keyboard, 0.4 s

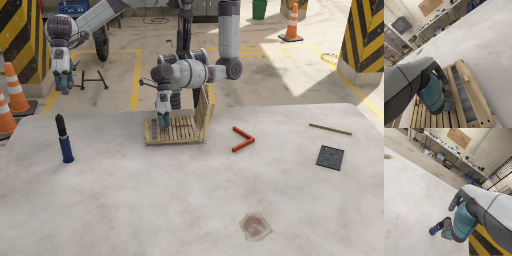R -480 668 1290, 2 100 -4, 3 -4 -100, 14, tips 24 34 133, 26 83 135, 8 54 93. L -131 932 1443, 1 100 -4, -20 4 98, 12, tips 24 -35 133, 26 -77 135, 9 -56 79. Base. Camera 966, 0 54 84, 100 0 0

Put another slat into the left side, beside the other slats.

L> d1 r2 z9 thumb 1 5 0 index -1 -7 0 middle 0 2 11
